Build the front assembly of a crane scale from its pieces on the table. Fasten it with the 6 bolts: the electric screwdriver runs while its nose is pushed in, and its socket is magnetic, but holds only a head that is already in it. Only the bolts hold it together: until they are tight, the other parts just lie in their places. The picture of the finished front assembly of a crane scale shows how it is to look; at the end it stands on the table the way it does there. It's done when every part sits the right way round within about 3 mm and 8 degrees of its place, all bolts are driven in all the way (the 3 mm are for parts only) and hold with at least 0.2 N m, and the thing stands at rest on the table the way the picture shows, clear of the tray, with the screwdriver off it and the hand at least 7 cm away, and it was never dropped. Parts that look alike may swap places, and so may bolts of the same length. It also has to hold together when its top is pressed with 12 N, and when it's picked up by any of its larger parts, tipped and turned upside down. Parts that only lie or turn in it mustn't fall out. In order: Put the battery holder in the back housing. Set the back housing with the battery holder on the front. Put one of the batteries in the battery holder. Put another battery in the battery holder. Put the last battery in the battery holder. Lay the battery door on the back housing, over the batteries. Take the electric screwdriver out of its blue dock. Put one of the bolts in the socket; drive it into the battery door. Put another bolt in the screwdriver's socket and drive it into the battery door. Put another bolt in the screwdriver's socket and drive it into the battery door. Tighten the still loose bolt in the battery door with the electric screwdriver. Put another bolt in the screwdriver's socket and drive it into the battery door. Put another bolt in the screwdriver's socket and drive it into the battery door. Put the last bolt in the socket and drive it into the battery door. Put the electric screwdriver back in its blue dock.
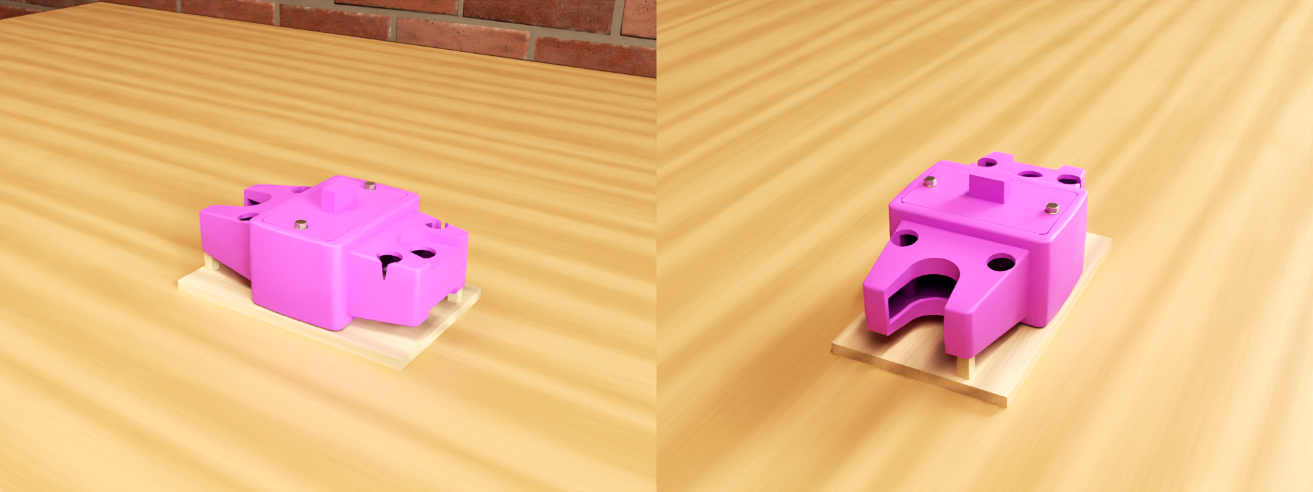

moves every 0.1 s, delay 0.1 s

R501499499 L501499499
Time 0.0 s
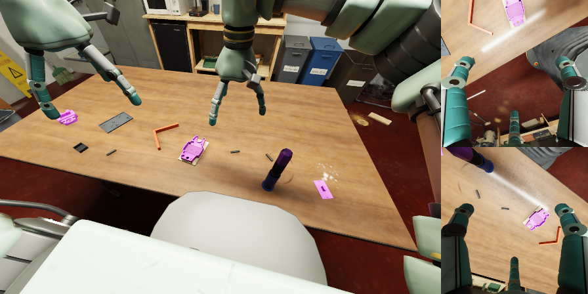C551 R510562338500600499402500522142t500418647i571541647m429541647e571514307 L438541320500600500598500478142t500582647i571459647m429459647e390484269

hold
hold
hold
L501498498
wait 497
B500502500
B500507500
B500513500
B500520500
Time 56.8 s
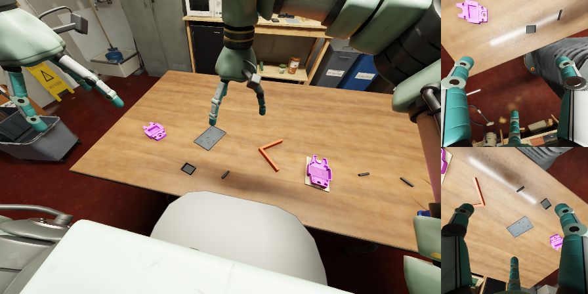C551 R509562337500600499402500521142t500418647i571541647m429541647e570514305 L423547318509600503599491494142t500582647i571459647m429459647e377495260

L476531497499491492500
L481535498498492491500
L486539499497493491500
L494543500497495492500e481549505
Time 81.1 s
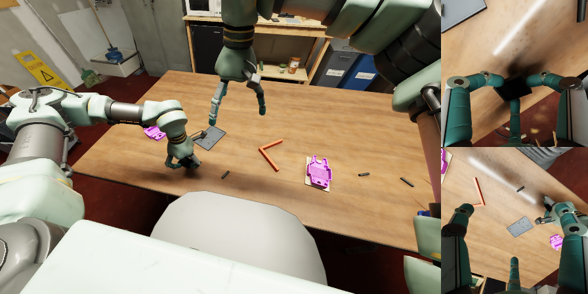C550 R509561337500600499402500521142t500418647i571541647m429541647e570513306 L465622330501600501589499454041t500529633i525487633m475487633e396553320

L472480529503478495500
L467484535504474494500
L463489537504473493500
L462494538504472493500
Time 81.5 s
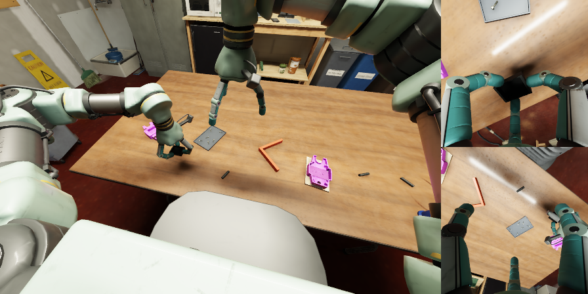C550 R509561337500600499402500521142t500418647i571541647m429541647e570513306 L456615340506600506597495477041t500529633i525487633m475487633e387550313

L461496539504471492500
L462498540504471491500
L461499540503471491500
L461500541502472490500
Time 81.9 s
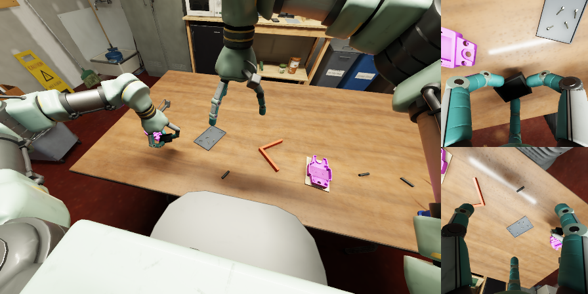C550 R509561337500600499402500521142t500418647i571541647m429541647e571513306 L442614355513598514598485513041t500529633i525487633m475487633e379552304

L462501541502472490500
L463504541502473489500
L465507539501474489500
L465511537501475490500
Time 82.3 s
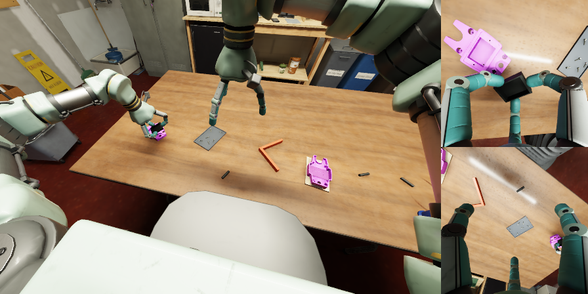C550 R509561337500600499402500521142t500418647i571541647m429541647e571513306 L427615371520596521584472546041t500529633i525487633m475487633e376554300

L472514529500479491500
L479516521501484493500
L489514512501490496500
L497510505
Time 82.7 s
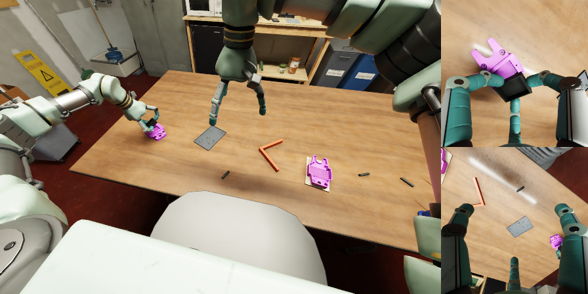C550 R509561337500600499402500521142t500418647i571541647m429541647e571513305 L416620383525593527564463567041t500529633i525487633m475487633e377558301

L501505500
L502501498500500500500
L501499498
hold
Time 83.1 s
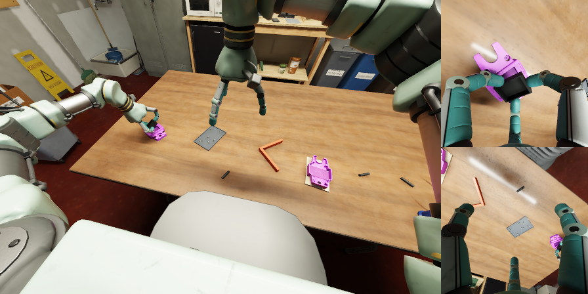C550 R509561337500600499402500521142t500418647i571541647m429541647e571513305 L415623385525592529561462570041t500529633i525487633m475487633e378559301

hold
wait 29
L501499499501500500500
L501502499505498505500
L501505499509496511500
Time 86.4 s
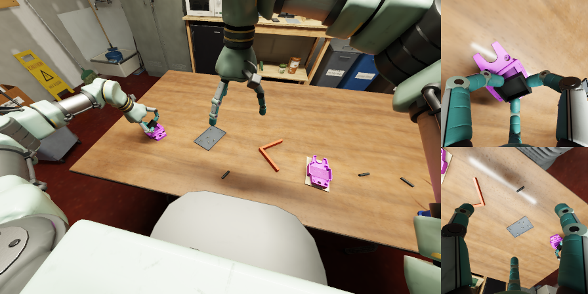C550 R509561337500600499402500521142t500418647i571541647m429541647e571513305 L415623385525592529561462570041t500529633i525487633m475487633e378559301

L501505498509496511500
L502504499507498507500
L501504499
L500503499
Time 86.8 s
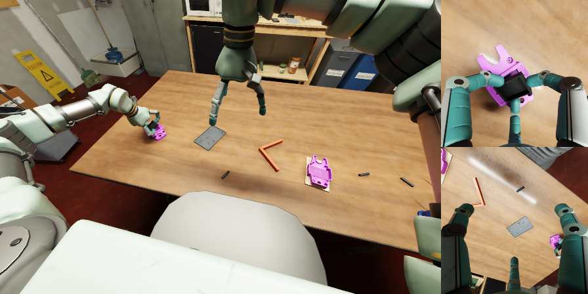C550 R509561337500600499402500521142t500418647i571541647m429541647e571513306 L415626385512591540563462568041t500529633i525487633m475487633e376560300

L501501498
L501499497
L502499496
L501499497499500499500
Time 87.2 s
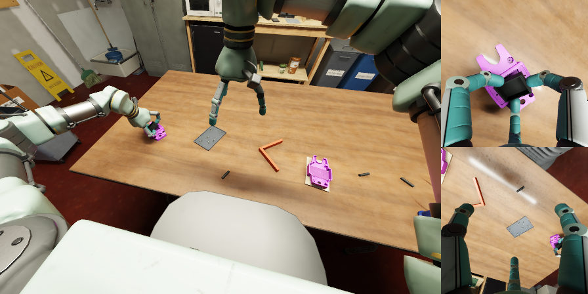C550 R509561337500600499402500521142t500418647i571541647m429541647e571513305 L415627385512591540563462568041t500529633i525487633m475487633e376560299

L501499498497500498500
L500499499495501496500t500498499i494502498m506502498
L501499500493502495500
L500500500492502495500
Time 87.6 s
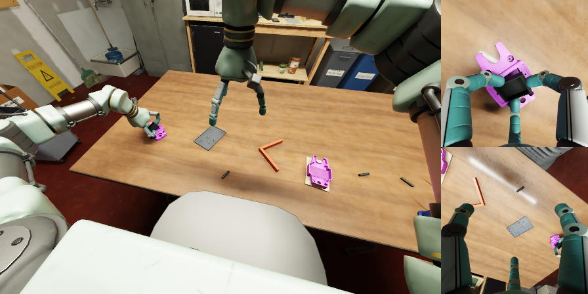C550 R509561337500600499402500521142t500418647i571541647m429541647e571513306 L415627384516592535562463569040t500528632i525488633m476487633e377561300

L501500500492502497500
L500500500492501499500
L500499500493501502500i495501498m505501498
L500499500493500505500m504501498
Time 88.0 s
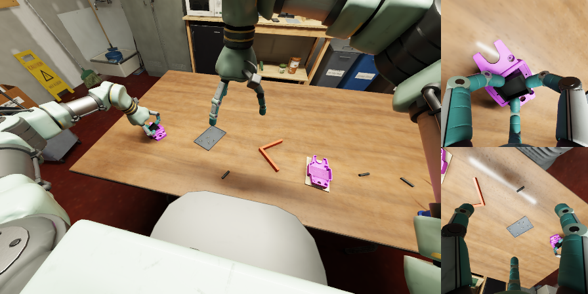C550 R509561337500600499402500521142t500418647i571541647m429541647e571513305 L415628384520595525562468572039t500528632i524488633m476488633e379561303

L500499499493500507500i496500498
L501499499492500507500i495501498
L501500499492500508500m504501499
L502500500492500508500i496501499
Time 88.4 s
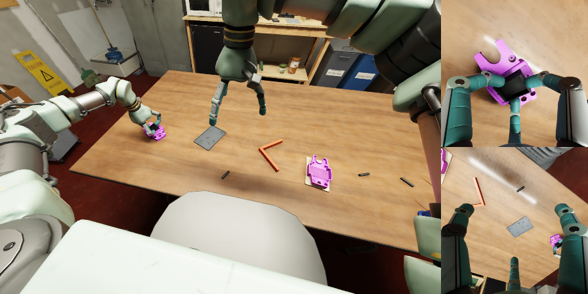C550 R509561337500600499402500521142t500418647i571541647m429541647e571513305 L415629384513598516564480574038t500528632i524488633m476488633e384560308

L502501500492500508500
L502500499492500507500
L501499499495500505500t500500501i497500499m503500499
L501499499497500503500
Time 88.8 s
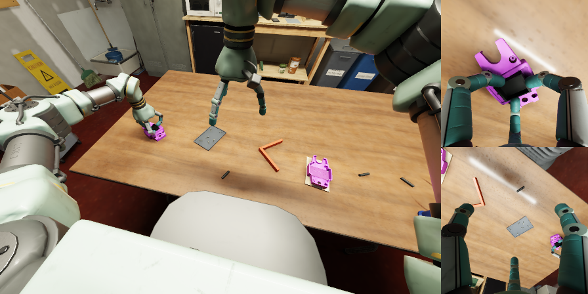C550 R509561337500600499402500521142t500418647i571541647m429541647e571513305 L415630384503600505565494575038t500528632i524488633m476488633e390558314

Lt500501500
hold
hold
Li498500499m502500499
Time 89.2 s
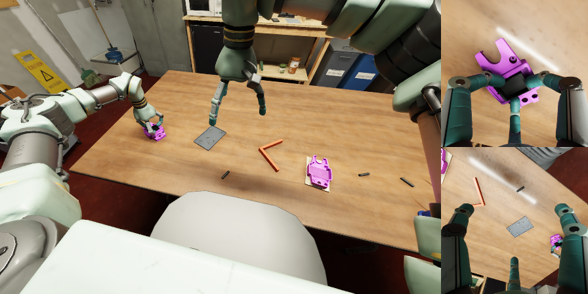C550 R509561337500600499402500521142t500418647i571541647m429541647e571513305 L415630384502600504565496575038t500528632i524488633m476488633e392558316

hold
Lt500498501i500499500m500499500
Li500498499
Lm500498499
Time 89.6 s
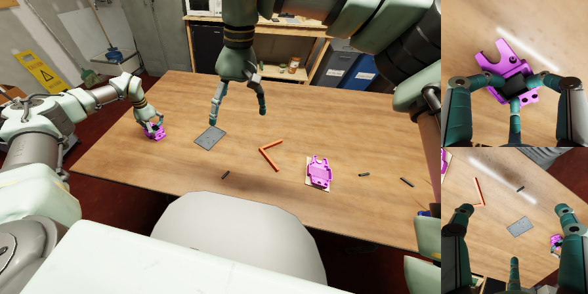C550 R509561337500600499402500521142t500418647i571541647m429541647e571513305 L415630384502600504565496575038t500528632i524487633m476487633e392558316

Lt500505500i504496499m496496499
Lm495496499
Lm496497500
Li501500500m498499500
